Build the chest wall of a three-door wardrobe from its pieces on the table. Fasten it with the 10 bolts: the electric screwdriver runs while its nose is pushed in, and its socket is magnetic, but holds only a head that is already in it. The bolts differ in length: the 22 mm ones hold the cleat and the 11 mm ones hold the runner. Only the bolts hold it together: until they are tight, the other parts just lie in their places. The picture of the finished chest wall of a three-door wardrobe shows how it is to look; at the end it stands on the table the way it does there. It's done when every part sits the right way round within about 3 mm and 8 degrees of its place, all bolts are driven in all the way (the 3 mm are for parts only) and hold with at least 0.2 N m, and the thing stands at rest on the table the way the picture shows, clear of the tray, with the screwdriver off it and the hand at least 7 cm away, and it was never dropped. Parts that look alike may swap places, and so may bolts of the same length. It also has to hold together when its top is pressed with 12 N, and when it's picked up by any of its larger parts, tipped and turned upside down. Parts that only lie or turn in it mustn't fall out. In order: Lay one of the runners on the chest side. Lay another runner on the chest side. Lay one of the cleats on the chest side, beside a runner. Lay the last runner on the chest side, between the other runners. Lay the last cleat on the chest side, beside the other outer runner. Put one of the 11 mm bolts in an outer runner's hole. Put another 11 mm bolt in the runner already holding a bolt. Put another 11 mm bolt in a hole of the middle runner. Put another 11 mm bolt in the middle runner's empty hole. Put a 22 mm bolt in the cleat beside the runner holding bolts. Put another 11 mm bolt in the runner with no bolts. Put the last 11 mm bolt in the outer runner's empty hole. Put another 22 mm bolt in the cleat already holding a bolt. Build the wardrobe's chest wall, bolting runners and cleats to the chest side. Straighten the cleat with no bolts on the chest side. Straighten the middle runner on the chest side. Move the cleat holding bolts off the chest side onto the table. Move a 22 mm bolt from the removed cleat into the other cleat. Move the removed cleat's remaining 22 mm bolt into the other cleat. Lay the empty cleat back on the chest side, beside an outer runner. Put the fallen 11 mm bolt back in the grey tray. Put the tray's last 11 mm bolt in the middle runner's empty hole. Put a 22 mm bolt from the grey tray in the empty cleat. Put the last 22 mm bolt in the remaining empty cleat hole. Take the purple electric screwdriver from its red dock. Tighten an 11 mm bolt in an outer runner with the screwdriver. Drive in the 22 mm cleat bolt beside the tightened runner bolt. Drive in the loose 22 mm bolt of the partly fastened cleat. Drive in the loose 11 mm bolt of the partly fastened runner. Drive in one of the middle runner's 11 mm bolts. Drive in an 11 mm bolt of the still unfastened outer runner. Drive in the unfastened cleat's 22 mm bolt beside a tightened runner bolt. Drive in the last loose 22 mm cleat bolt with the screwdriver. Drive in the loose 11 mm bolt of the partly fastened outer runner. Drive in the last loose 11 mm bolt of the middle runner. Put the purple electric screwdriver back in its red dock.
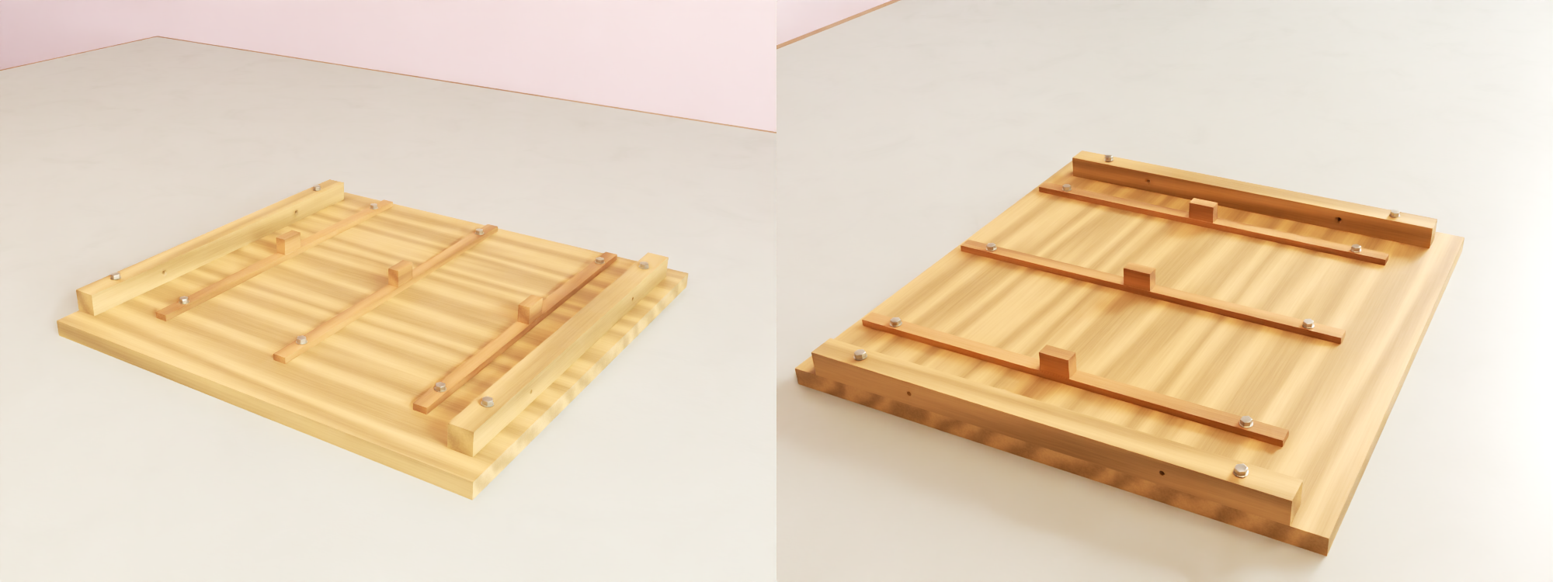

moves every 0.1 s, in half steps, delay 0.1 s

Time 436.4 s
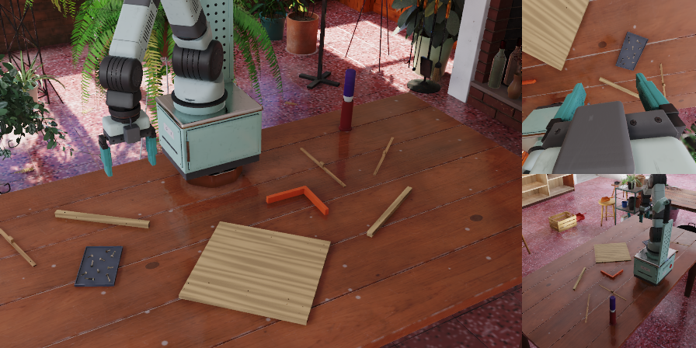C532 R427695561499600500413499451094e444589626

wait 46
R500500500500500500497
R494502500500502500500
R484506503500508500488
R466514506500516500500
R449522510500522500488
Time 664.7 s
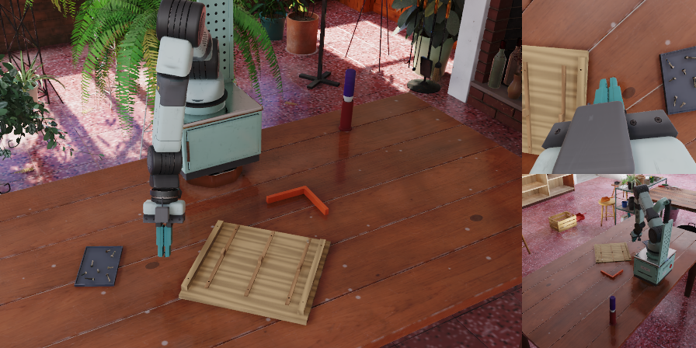C532 R445749549498590457400500504006e458618593

R547500487516536497500
R549500489516536497500
R547498487514534495500
R547498485514534495500
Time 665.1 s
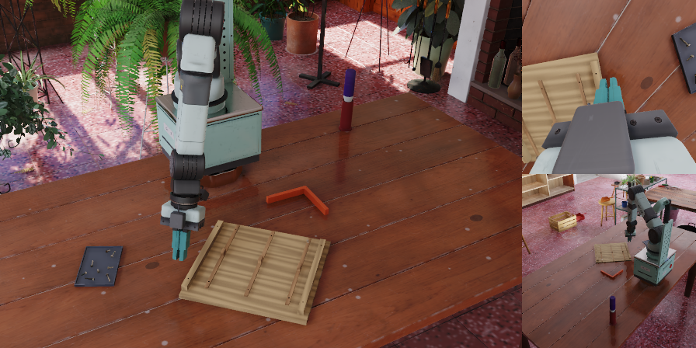C532 R455749546490595469404500529006e469618593

R545500487514534493500
R545500489515534491500
R543502489513534491500
R547504487513534491500
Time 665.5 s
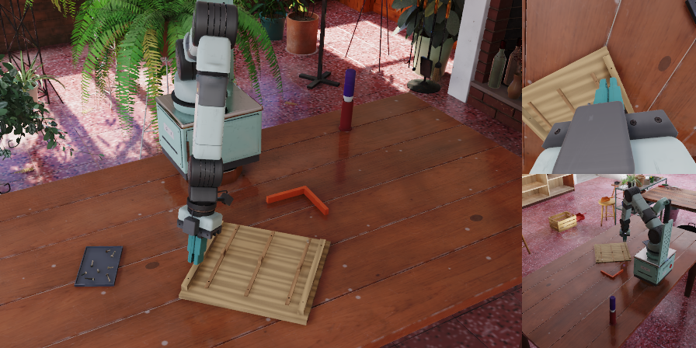C532 R465749543489598482415500552006e475620593

R547504485511534489500
R543502483511534489500
R545502485511534489500
R545502487509534487500
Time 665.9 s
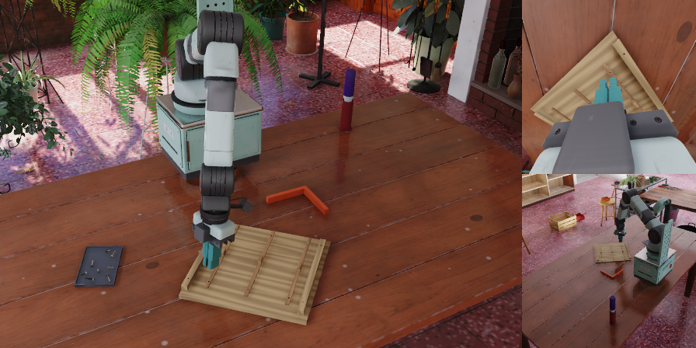C532 R474749540493599493431500572006e478624591

R543504487509534485500
R541506485509534485500
R547508485507536485500
R549506487505536486500
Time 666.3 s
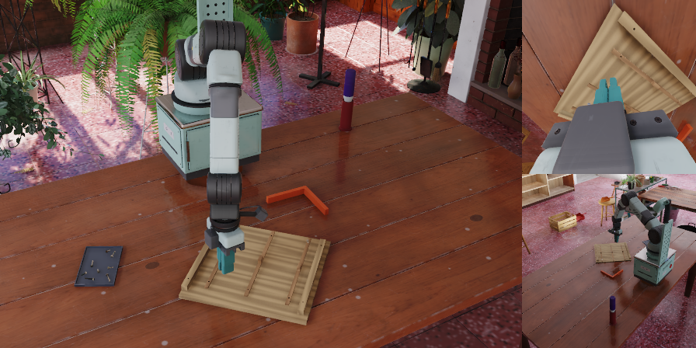C532 R483750537501600501451500587006e479629589

R547506489505534486500
R545504489505534486500
R543504489505534484500
R545506489503534484500
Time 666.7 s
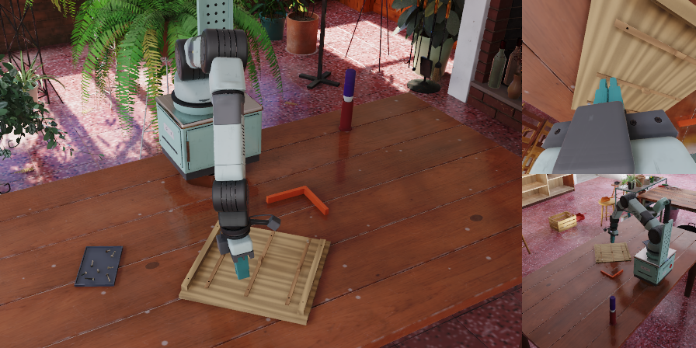C532 R493751534512599503475500597006e480633587

R545508487501534484500
R547508487499534484500
R545510487499534484500
R545512485499534484500
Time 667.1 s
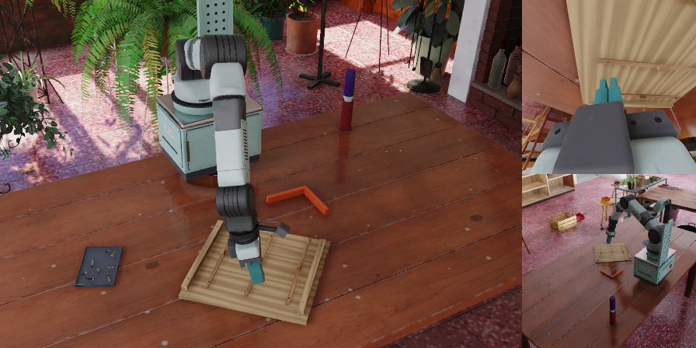C532 R503753532524597500499500600006e480636586

R541516485499532484500
R533516490497528486500
R524518494497520492500
R514518497498510496500
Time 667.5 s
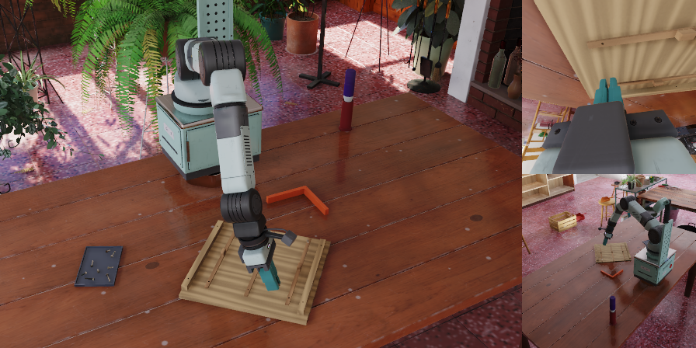C532 R512756529534594492522500597006e479639584

R508512499
hold
R500500500
hold
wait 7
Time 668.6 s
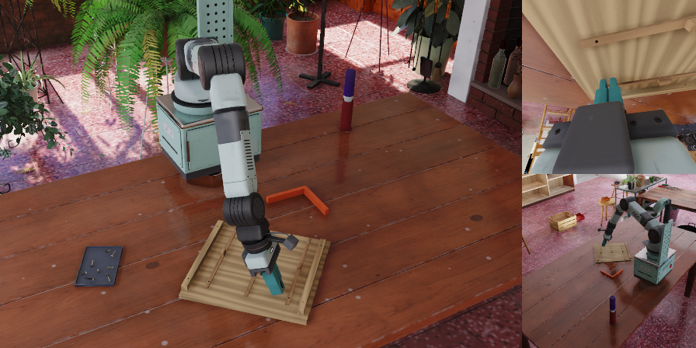C532 R514758529535593490526500596006e479640584

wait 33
R502500500
R508502495
R515506491
R519508491
R519508491
R512504493
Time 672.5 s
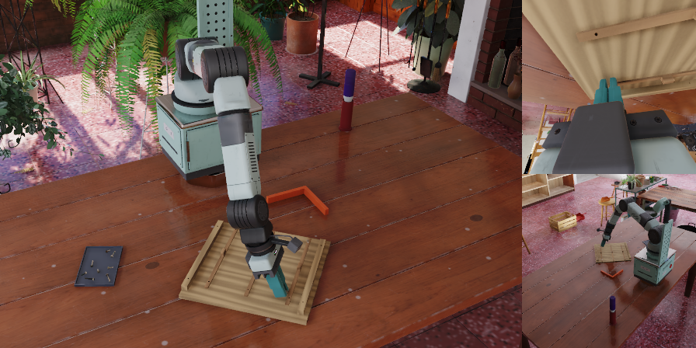C532 R516759527535593490526500596006e481642584

hold
hold
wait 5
R500500500500500498500
R498500502500500496500
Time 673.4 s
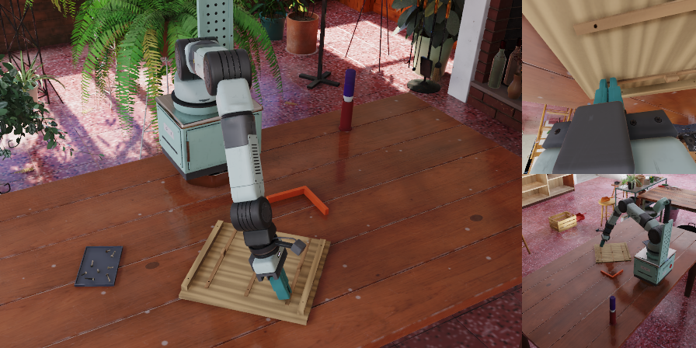C532 R518760527535593490527500596006e482644584

hold
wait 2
R498500500
hold
hold
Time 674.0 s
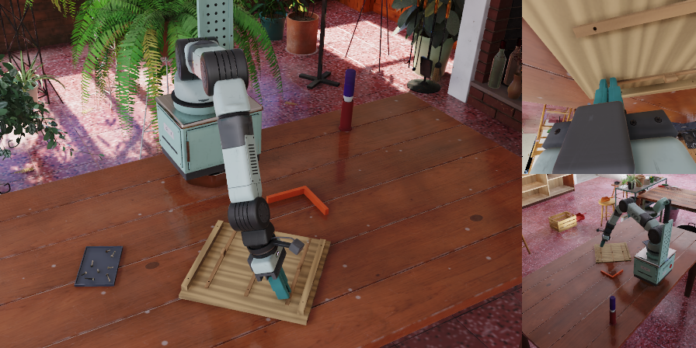C532 R517760527537592490526500596006e480643583

hold
hold
hold
hold
R498500500
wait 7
R500500500500502500500
R502500500
R502502500500504500500
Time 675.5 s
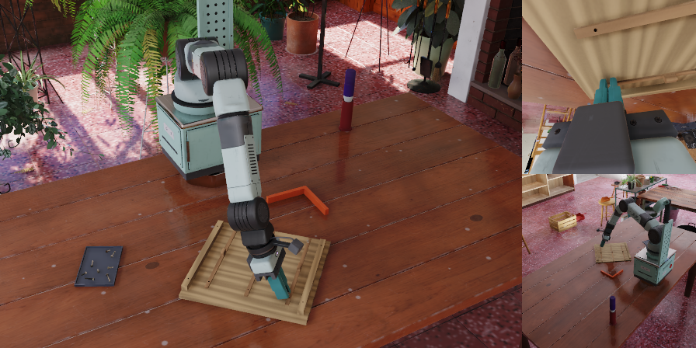C532 R517760527537592490527500596006e480643583

hold
hold
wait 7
R500502500
R500504500
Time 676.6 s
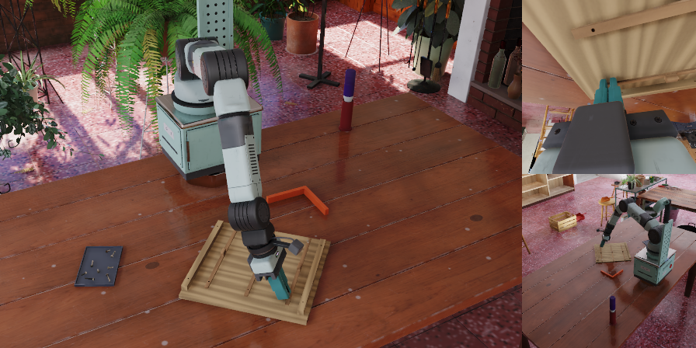C532 R517760527536592489529500596006e480643583

R500506500
hold
R500504500
hold
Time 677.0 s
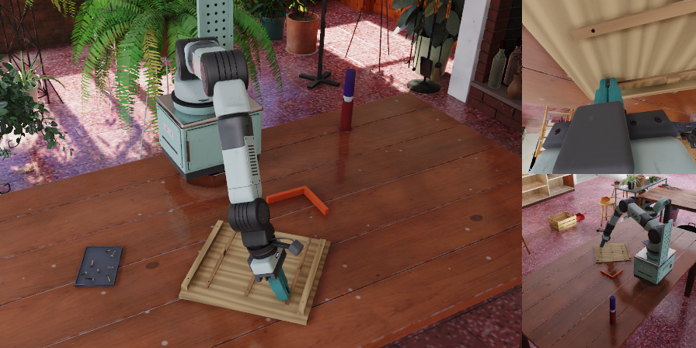C532 R517761527537592489529500596006e480644583

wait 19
R500502500
R500500500
R500498500500498502500
R502498500500496504500
hold
hold
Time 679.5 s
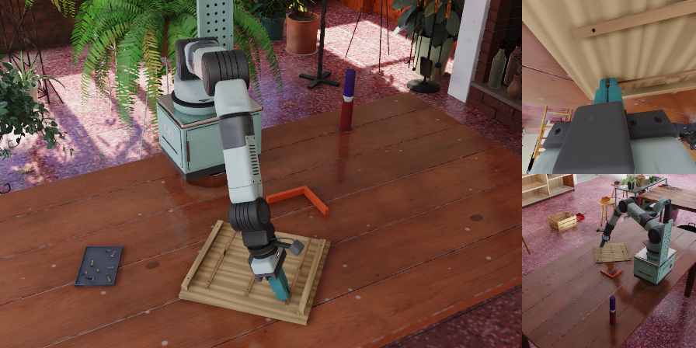C532 R517760527536593490527500596006e481644583

hold
hold
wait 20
R500496500502502504500
R500496500503502508500
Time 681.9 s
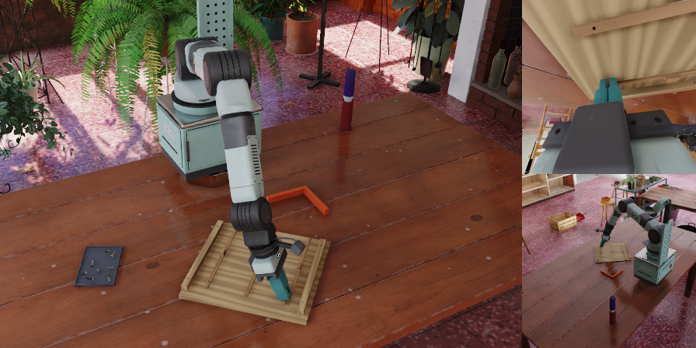C532 R517760527535593490527500596006e482644584

hold
hold
hold
hold
